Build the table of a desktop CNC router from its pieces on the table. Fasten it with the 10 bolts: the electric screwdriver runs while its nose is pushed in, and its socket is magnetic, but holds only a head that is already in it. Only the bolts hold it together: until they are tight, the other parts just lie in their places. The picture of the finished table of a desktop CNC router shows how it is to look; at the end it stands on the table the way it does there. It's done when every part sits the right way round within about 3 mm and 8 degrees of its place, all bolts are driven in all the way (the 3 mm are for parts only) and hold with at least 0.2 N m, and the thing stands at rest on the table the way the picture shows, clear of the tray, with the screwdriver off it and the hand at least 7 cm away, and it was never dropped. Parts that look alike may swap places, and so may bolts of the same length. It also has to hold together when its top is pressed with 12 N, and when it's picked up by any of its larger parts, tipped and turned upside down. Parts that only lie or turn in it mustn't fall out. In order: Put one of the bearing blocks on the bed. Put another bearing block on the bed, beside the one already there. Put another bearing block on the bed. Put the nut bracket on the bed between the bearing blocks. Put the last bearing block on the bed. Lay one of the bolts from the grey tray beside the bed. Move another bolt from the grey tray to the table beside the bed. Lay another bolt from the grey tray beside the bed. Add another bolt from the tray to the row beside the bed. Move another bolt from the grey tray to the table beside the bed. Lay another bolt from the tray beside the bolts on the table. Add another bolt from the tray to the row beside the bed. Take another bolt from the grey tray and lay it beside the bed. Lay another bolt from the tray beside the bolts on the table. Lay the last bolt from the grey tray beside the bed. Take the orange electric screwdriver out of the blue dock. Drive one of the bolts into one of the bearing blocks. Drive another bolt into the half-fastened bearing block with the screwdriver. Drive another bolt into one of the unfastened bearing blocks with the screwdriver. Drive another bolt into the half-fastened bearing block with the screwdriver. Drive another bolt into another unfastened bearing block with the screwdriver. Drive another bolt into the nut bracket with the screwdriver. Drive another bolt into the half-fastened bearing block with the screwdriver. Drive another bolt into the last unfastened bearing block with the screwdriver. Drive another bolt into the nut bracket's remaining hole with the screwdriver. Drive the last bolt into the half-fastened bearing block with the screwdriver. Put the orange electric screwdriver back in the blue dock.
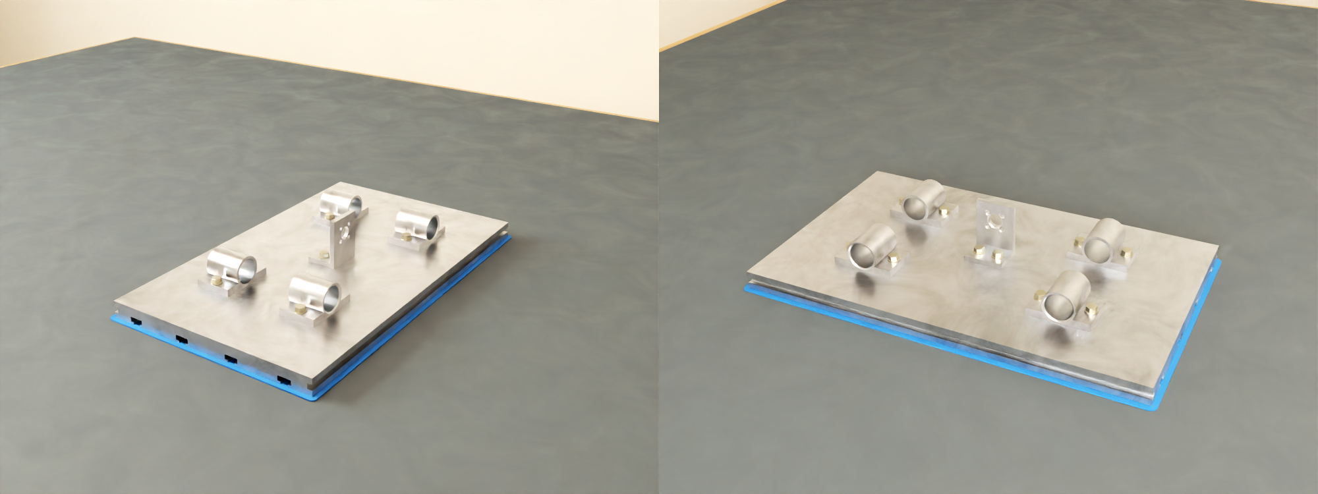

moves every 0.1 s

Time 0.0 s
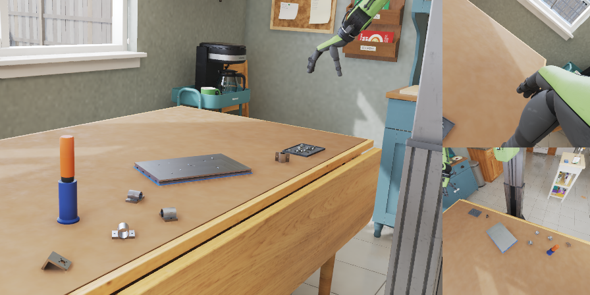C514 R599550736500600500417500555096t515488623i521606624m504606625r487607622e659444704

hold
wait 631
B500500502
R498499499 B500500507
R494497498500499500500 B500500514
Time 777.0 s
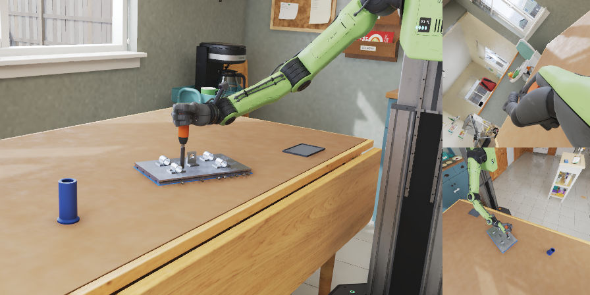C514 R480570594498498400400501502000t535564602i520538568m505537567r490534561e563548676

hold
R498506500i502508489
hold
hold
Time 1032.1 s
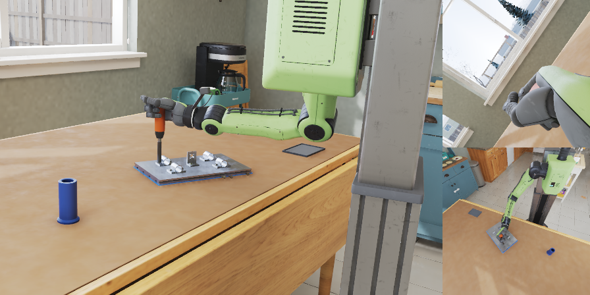C514 R446569616406497466466498594000t535564602i520538568m505537567r490535561e566565581

R498505501
hold
R498505502
R498505502
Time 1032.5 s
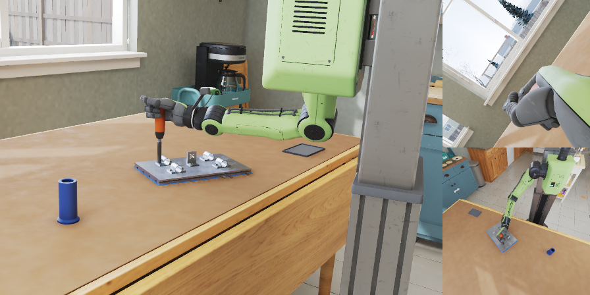C514 R447569616406497466466498594000t535564602i520538568m505537566r490535561e566566581

R498505502
R498506501m500510492
hold
hold
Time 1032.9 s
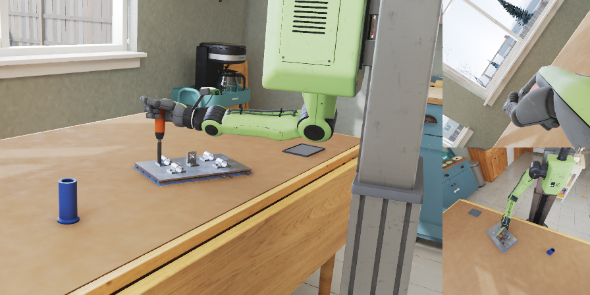C514 R447570616406497466466498594000t535564602i520538568m505537566r490535561e566566581

R498505502
hold
Rm500510492
hold
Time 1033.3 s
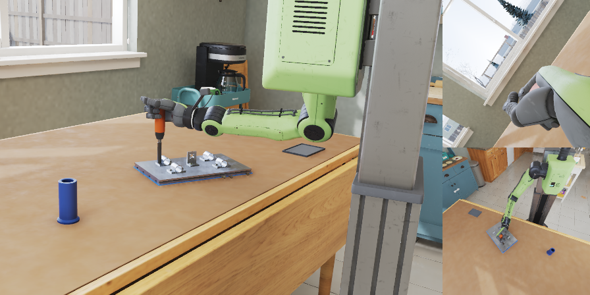C514 R447570616406497466466498594000t535564602i520538567m506537566r490535560e566566581

Rr499508495
Rr499508495
hold
hold
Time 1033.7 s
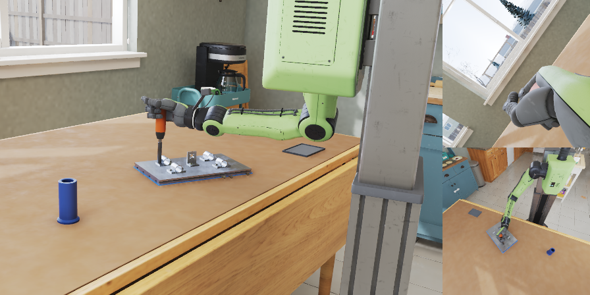C514 R447570616406498465465497594000t535564602i520538566m506537566r491535560e566565581

Ri500509491m499510494
hold
R496504501497501501500
hold
Ri501508491
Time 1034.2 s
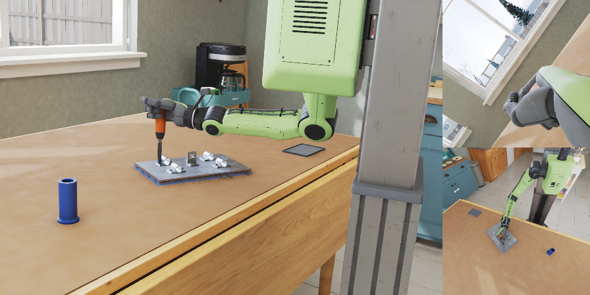C514 R447570616406498466466498594000t535565602i520539566m505538566r491535560e566565581

hold
hold
hold
hold
Ri501509492
hold
hold
hold
hold
Rm500509493
hold
Rr499507493
hold
hold
Ri500508491
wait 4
Ri501508491
hold
hold
hold
R497501501m499509493
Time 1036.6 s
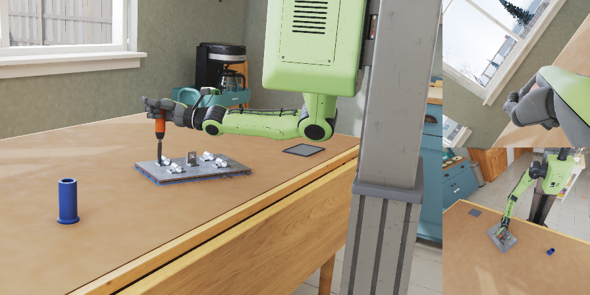C514 R447570616406498466466497594000t535565602i520539566m506538566r490535560e566565581

R498499501
R499497501497500501500
R499495500
R498492500498499501500
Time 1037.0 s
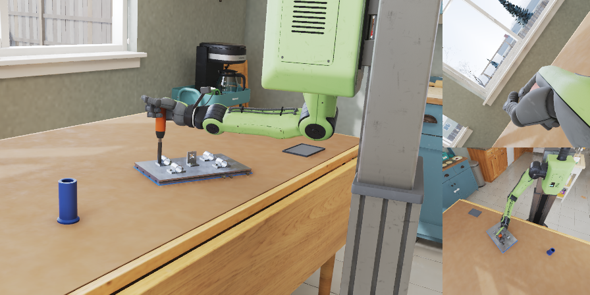C514 R447569617406498465465499594000t535565602i520539566m505538566r490535560e567565582

R498489499
R498488498
R498488498499500500500
R498487498
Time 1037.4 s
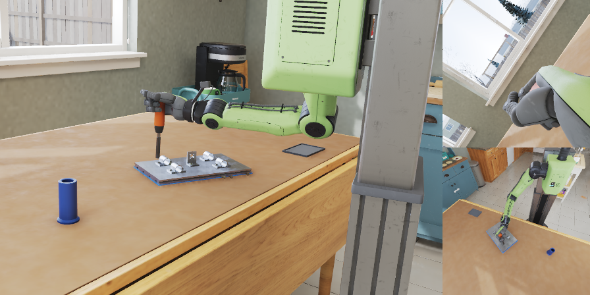C514 R446564616406496465465500594000t535565602i520539566m505538566r490535560e567564583

R497486498
R497484497
R498486496501500499500
R501493492504499499500
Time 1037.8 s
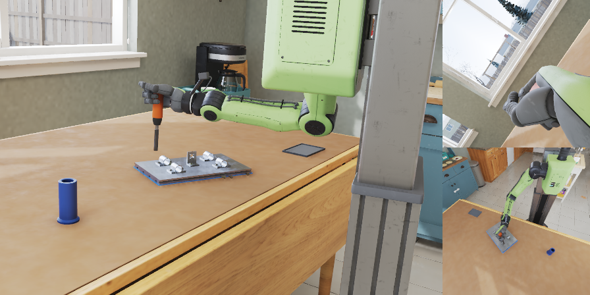C514 R445558615406496465465500594000t535565602i520539566m505538566r490535560e567563585

R503500487507497499500
R505503482510496499500
R506502478512495499500
R508502475514495499500
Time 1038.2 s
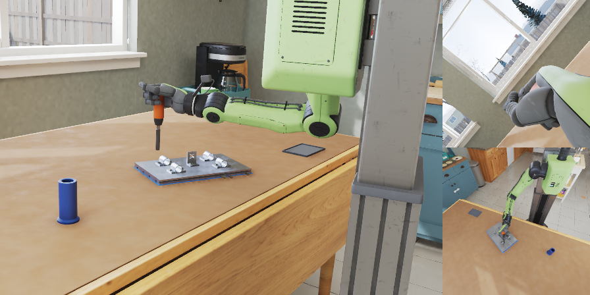C514 R447559608408501461461487591000t535565602i520539566m505538566r490535560e570563583

R510504472515495499500
R512504471516494500500
R514503470517494501500m500510494
R515502469518494501500
